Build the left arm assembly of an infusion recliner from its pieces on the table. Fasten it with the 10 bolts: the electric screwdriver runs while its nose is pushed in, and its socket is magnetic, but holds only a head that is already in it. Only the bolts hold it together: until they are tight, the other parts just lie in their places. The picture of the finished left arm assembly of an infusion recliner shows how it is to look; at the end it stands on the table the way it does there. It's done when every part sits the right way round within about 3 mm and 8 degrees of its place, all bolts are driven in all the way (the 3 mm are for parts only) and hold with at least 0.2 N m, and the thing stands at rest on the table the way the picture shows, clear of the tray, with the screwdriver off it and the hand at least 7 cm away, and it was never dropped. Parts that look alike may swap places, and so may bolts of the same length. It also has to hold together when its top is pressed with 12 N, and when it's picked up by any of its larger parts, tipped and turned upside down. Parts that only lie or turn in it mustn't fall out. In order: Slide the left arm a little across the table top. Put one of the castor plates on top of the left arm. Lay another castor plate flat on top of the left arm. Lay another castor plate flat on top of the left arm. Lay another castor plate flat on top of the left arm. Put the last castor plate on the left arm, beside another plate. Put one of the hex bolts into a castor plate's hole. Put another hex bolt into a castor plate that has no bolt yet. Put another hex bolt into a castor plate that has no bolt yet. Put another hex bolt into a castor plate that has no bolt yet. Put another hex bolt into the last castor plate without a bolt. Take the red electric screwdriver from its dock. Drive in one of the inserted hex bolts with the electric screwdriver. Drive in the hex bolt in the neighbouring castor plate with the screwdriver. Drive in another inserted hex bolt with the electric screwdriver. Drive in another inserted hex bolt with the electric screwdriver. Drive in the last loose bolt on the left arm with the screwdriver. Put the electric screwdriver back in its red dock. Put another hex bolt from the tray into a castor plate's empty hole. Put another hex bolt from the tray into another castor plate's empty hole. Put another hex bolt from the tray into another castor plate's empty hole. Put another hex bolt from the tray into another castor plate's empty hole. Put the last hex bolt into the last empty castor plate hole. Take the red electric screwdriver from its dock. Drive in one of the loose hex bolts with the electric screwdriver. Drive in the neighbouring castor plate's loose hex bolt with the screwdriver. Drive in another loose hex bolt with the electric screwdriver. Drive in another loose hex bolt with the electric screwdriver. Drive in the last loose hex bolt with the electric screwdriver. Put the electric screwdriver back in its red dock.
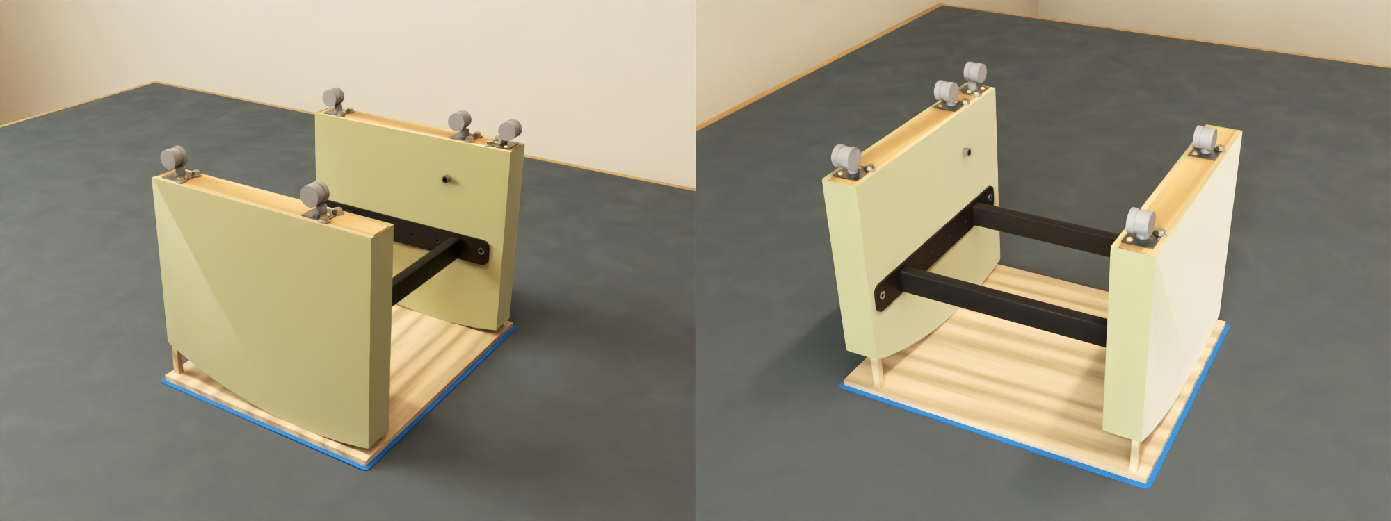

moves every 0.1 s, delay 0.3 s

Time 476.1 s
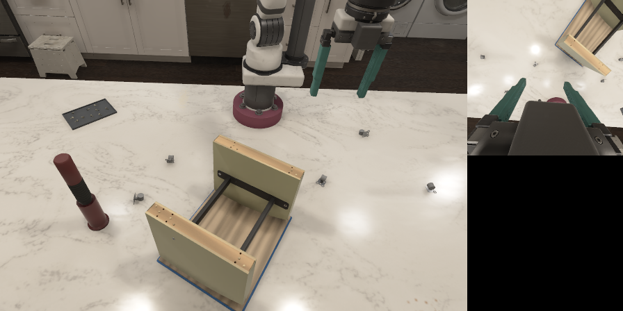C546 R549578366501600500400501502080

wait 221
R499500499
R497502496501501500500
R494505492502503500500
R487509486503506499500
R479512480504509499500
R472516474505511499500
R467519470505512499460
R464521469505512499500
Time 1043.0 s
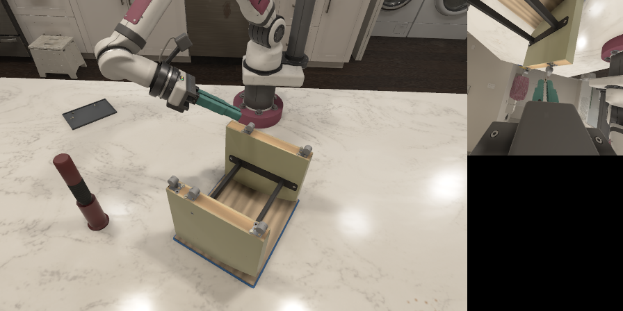C546 R506594369588547505488512599006

R520520493505501495500
R509519496
R503514498
R500508500
R500503500500500500500
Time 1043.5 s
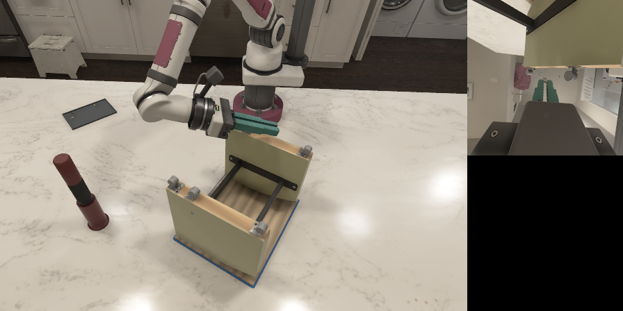C546 R524601363594532511489500599006

hold
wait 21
R500500500499500500500
R500501501497500500500
R500502501494500500500
R499503500492500499500
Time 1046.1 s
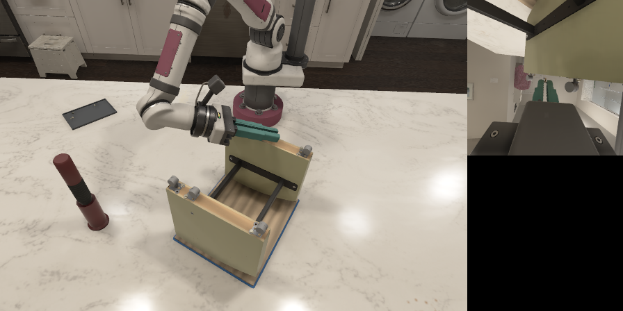C546 R524603363594532510489500599006

R499502500493500499500
R500502500496500500500
R501501500
R501501500
hold
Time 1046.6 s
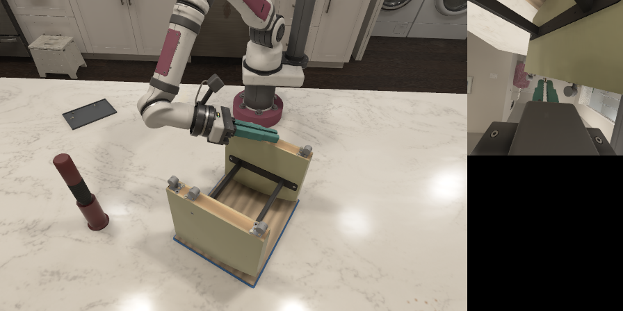C546 R524604363595531507490510599006

R500501500
R500501500499500500514
R500501500
R500501500500500500500
hold
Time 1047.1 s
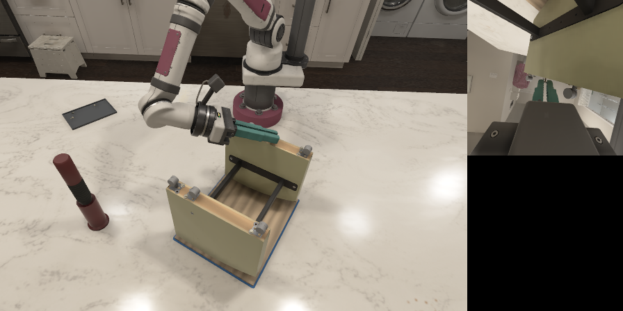C546 R524605363595532507489511599006

hold
R500500500500502504500
R500500500500505509500
R499499500500509515500
R498498500501512520500
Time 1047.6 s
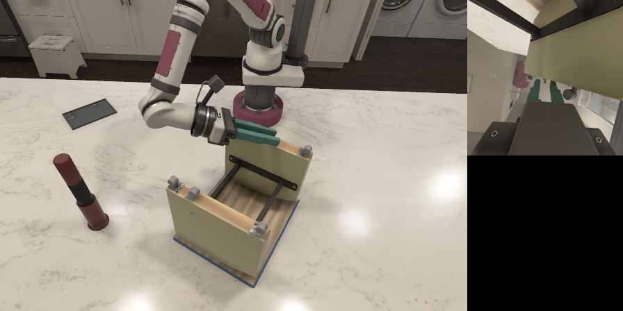C546 R524605363595532506489512599020

R497497500502514525500
R497497500504515528500
R497497500505516528500
R497497501506515527500
R497498501508515526500
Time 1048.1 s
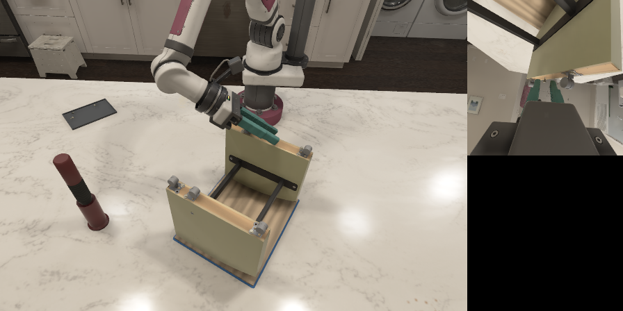C546 R523605363580559492504509600020

R498498500509514524500
R499498500509514522500
R499499501509514521500
R500499501510513520500
R500498500510512518500
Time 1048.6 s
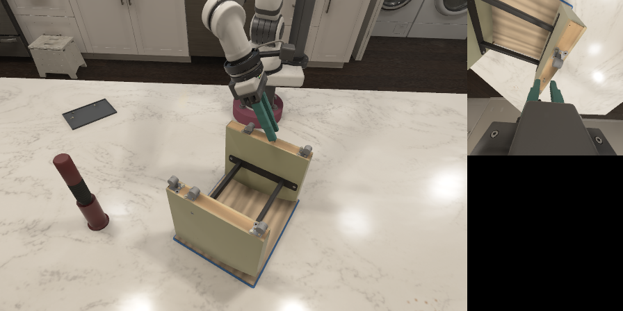C546 R522604364539591485528503596020

R500499499508510514500
R500500499505507509500
R500500500503503505500
hold
hold
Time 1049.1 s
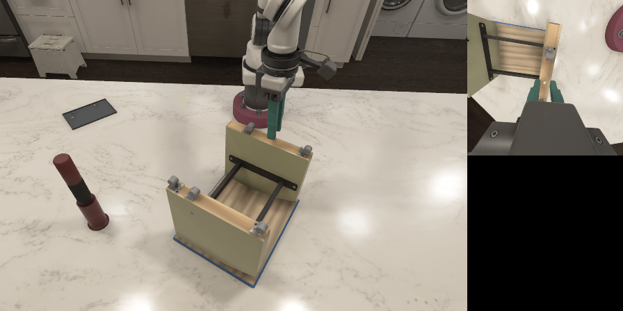C546 R522603364504600497548501588020

hold
hold
hold
hold
hold
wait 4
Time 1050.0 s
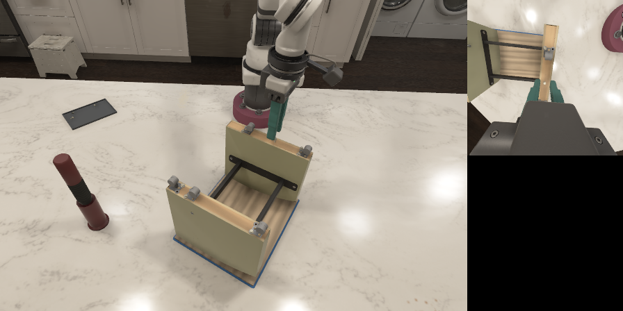C546 R522603364499600500550501586020

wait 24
R500501500
R501502500
R500505500
R499507500
R500506500
R501505499
hold
R499501500
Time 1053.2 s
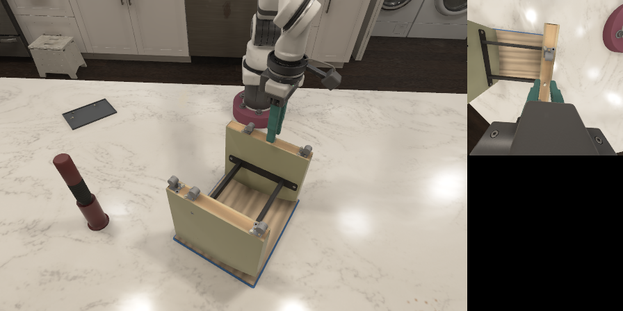C546 R522605364499600500550501586020

hold
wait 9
R500501500
hold
hold
hold
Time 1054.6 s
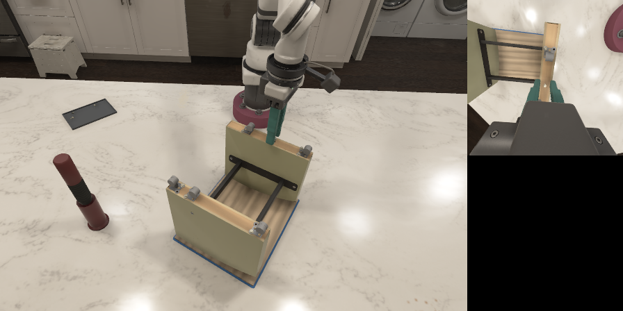C546 R522606364499600500550501586020

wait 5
R500500499500500500480
hold
R500500500
hold
hold
hold
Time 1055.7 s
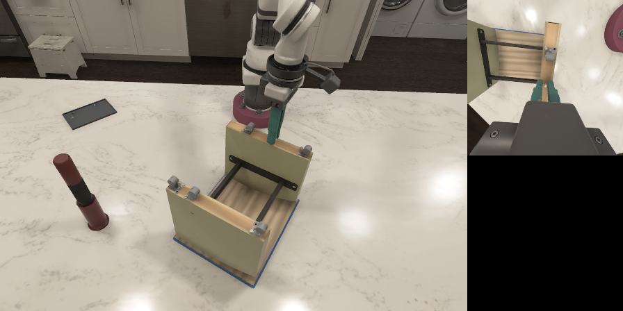C546 R522607363499600500550501586006

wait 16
R500496500500501500500
R499492500
R495489504500506500500
R488488509500514500500
R482490514500522500500
R478493518501527500500
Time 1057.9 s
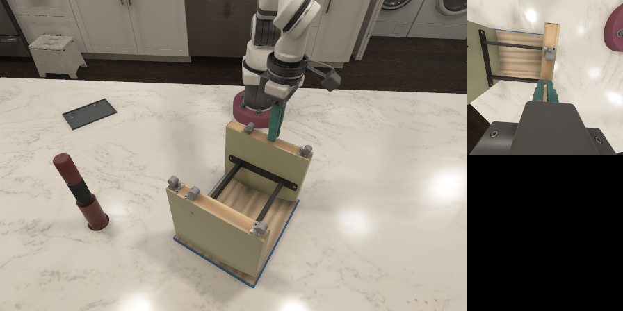C546 R522605363499600500551501586006

R476496520501530500500
R477499519501530501500
R483505515501522501500
R490511509501513501500
R496513504
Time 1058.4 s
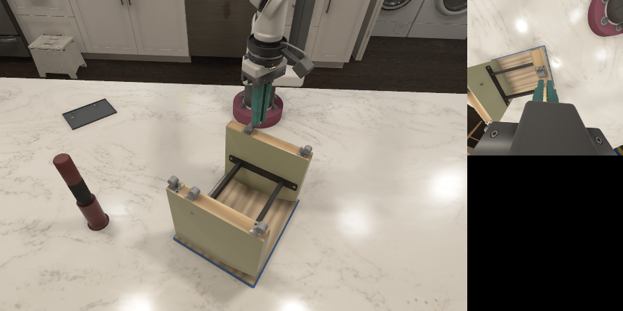C546 R512600371500600499581500559006

R499511501
R500506500
hold
R500501500
hold
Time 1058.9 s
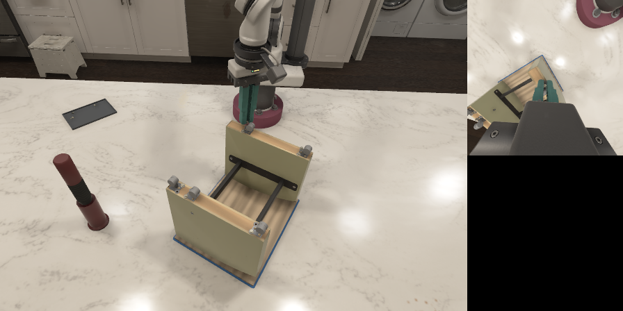C546 R507605376499600501592500539006

hold
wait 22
R500501501
R499501501
R499501500
hold
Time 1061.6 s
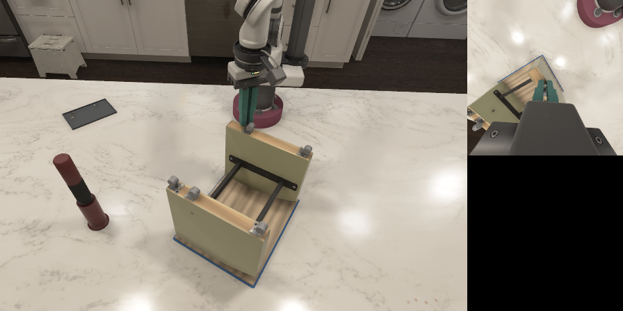C546 R507606376499600500592500539006

hold
R500501500
R501501500
hold
hold
R500500501
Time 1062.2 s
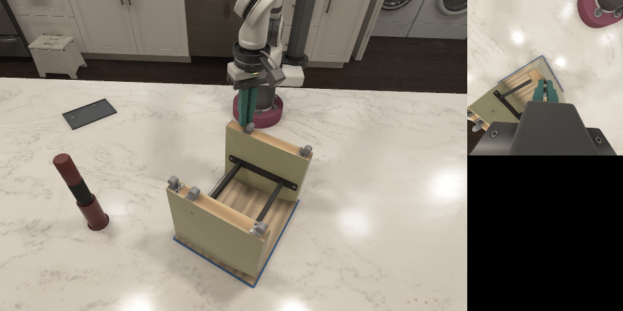C546 R507606376499600500592500539006

hold
R499501501
R499501500
R499501500
R500502500
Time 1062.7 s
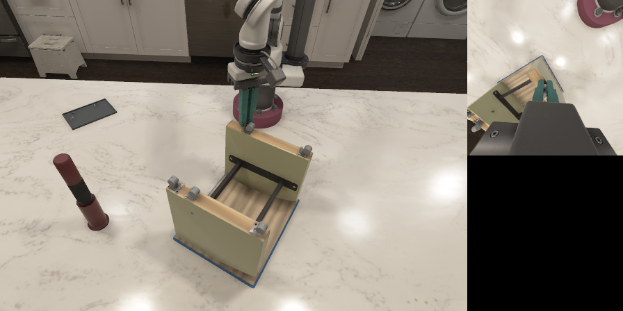C546 R507606376499600500592501539006

R500502501
hold
R500500501500501500500
hold
hold
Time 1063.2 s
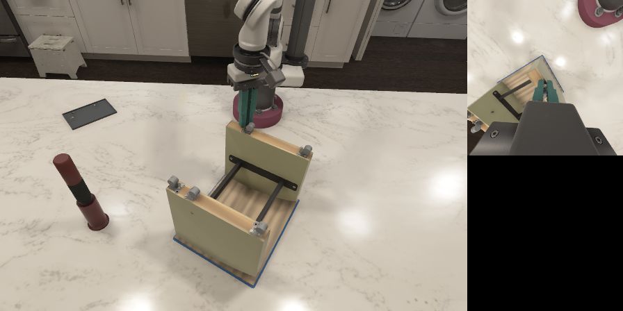C546 R507607376499600500592500539006

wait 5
R500501501
hold
R500502501
R500502500
hold
R501501500
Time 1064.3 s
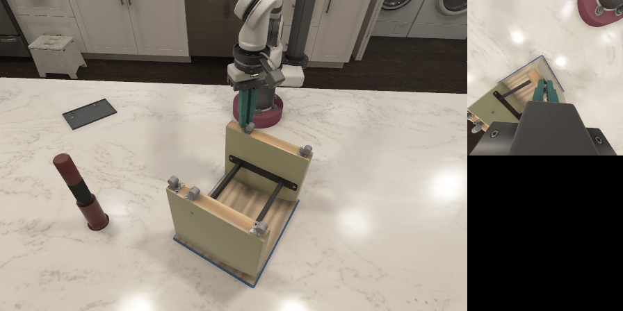C546 R507607376499600500592501538006

hold
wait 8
R500501500500500500514
R500501500500500500509
hold
hold
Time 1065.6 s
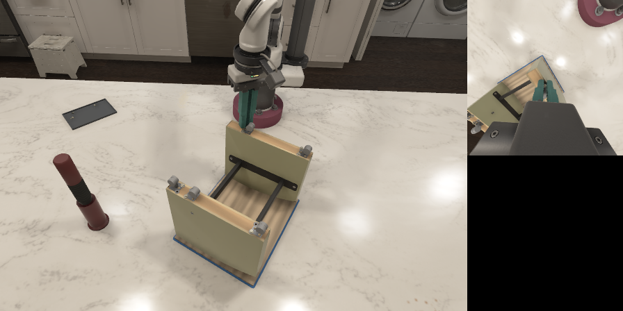C546 R507608376499600500592501538006

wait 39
R500496500
R500490501
R496484503500501500500
R489479506500504500500
R478485512500510500500
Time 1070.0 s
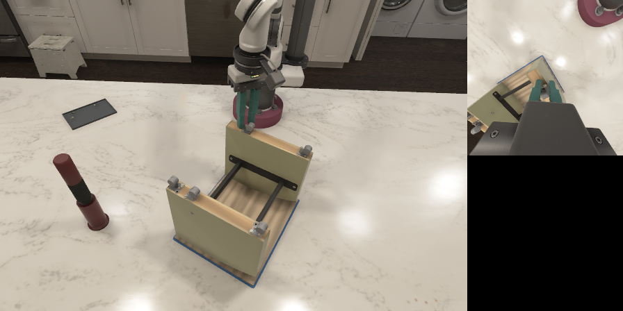C546 R507607376499600500592501538015

R465498519500514501500
R458507523500517501500
R458511525500518501500
R458512525500518502500
R456512524501518503503
